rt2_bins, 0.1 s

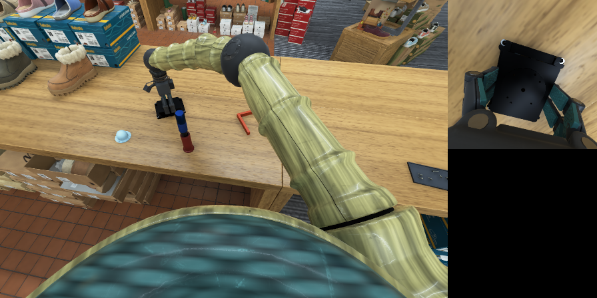R 840 323 29, 0 0 -100, 93 38 0, 90. Base. Camera 123 4 655, 59 3 -81, 6 -100 0

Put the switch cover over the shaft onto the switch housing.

0 128 128 134 128 128 128 97 128 128 128
